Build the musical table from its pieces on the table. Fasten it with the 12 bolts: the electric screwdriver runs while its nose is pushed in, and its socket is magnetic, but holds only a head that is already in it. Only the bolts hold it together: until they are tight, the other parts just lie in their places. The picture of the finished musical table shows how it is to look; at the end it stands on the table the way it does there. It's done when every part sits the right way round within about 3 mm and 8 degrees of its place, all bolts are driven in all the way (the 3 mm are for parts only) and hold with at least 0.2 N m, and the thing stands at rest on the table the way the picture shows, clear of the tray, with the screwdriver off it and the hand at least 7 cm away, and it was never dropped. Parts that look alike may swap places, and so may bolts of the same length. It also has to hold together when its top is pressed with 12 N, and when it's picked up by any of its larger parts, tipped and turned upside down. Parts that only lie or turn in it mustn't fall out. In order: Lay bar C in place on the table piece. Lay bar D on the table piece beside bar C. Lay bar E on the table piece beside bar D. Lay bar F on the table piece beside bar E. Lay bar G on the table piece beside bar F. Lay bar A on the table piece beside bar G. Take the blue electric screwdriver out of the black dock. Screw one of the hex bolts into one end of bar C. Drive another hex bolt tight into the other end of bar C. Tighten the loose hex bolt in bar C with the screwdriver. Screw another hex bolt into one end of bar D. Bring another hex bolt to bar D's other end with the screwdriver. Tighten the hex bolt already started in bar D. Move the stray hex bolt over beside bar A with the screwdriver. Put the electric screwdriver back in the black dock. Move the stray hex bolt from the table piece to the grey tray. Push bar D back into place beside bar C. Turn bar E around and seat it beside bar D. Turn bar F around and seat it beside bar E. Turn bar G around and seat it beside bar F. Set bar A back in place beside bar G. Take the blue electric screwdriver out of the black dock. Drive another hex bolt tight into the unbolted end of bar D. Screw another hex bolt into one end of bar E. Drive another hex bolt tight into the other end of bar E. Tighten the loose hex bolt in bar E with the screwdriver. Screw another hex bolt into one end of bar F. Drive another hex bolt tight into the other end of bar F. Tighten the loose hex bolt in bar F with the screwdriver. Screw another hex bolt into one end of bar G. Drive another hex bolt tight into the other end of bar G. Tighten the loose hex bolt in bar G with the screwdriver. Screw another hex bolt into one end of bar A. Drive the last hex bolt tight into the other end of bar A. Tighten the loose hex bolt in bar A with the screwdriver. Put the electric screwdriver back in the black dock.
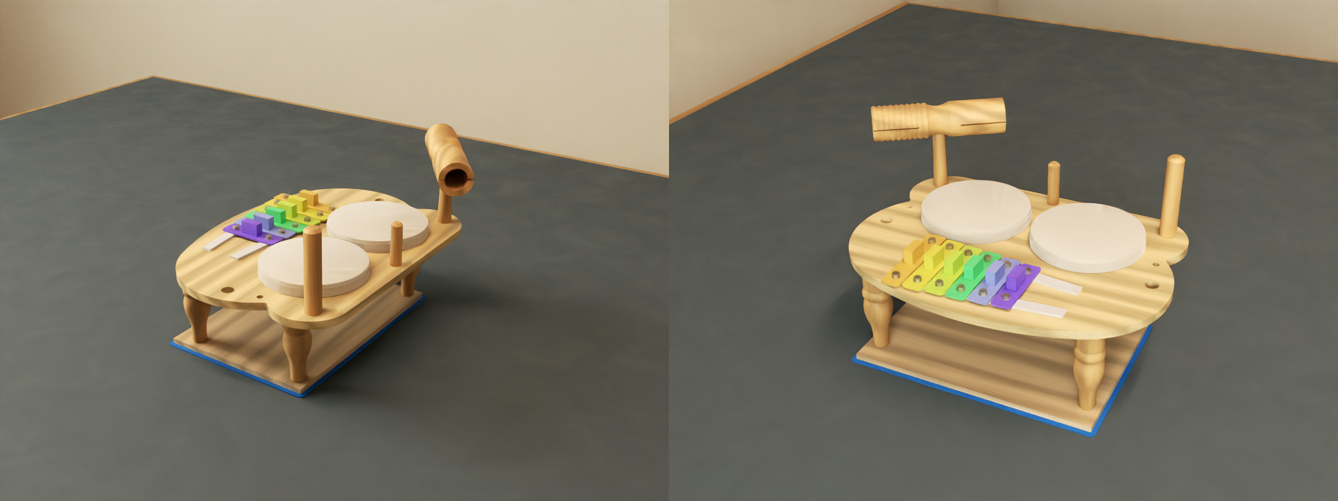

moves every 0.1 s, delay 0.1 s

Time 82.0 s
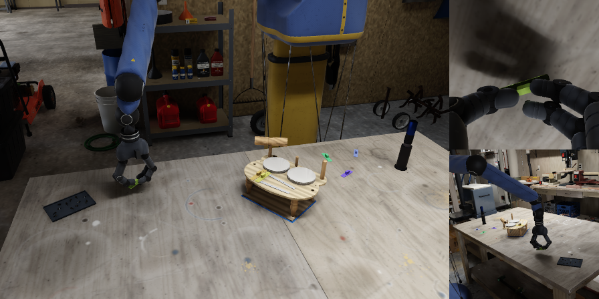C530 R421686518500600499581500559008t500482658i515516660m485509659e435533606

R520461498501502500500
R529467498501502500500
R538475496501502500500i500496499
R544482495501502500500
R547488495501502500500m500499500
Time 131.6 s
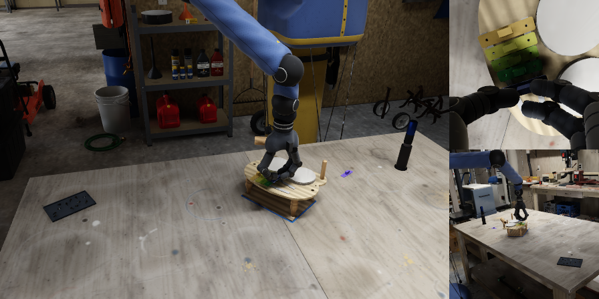C530 R543668497500600500590500543007t500483659i515516661m485507659e475527562

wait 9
R501499501
R501501501
R501503501
R501503500
R501503500
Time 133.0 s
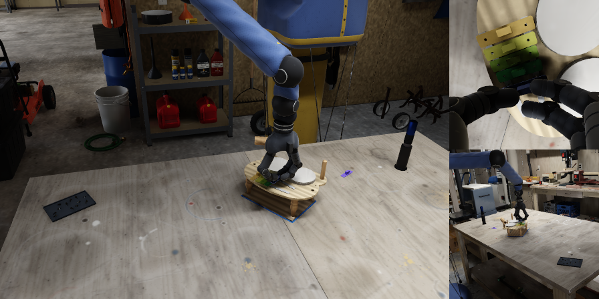C530 R543670497500600500590500543007t500483659i515516661m485507659e475528562

R501503501
R501503501
R500503501
R500503502
R501502502
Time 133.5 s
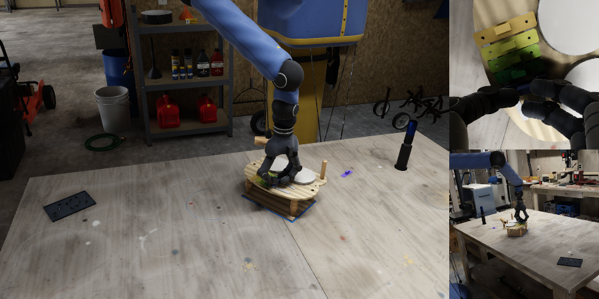C530 R543672497500600500590500543007t500483659i515516661m485507659e476529562

hold
R501499501
R500499501
R500500501
hold
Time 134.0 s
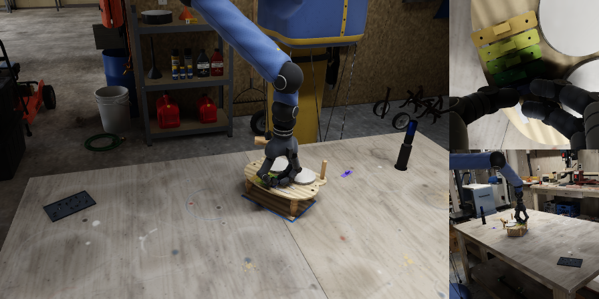C530 R543674497500600500590500543007t500483659i515516661m485507659e476530562

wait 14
R500497502
R500497502500499500500
R500497502
R500498503500498500500
hold
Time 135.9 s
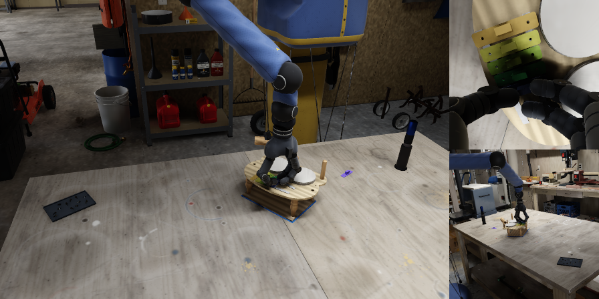C530 R543673497500600500590500544007t500483659i515516661m485507659e475530562

R500498502t500501499i500498499
Rt500501500i500499500
Rt500499500i500501500m500501500
Rt500497500i500503500m500503500
Rt500496500i500504500m500505500
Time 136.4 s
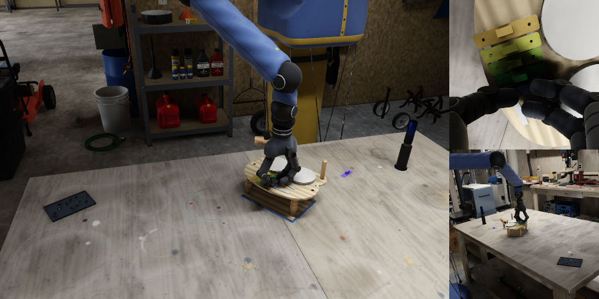C530 R542673497500600500589500545008t500482659i515517661m485508659e475530562

Rt500494500i500506500m500509501
Rt500497500i500502500m500510501
Rm500508501
Rt500501500i500499499
hold
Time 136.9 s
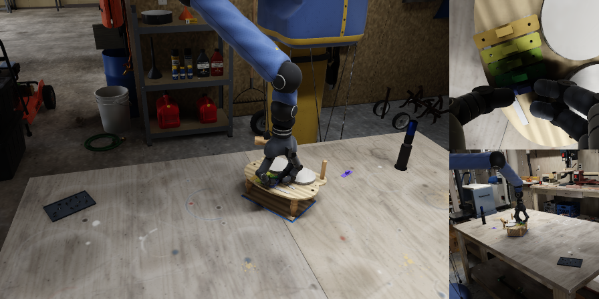C530 R542673497500600500589500545021t500477659i515521661m485519660e475530562

R500497501m500501500
R500495501
R500493502
R500490502
R501486500
R503484496
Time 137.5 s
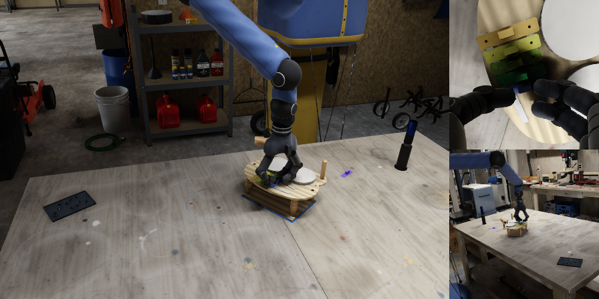C530 R542671498500600500589500545020t500478659i515521660m485520660e474529563

R504486494
R503491496
hold
hold
hold
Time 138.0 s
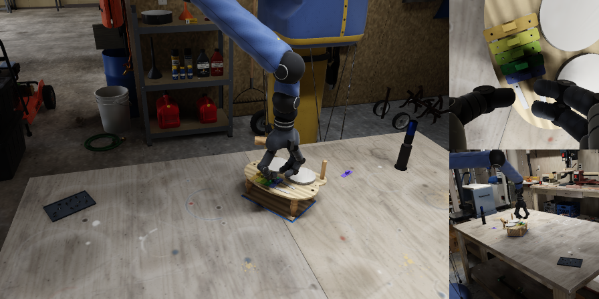C530 R543666495500600500589500545020t500478659i515521660m485520660e475527562

hold
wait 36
R501496501
R501488501e502494499
R503479502i500501500m500501500
R509470506
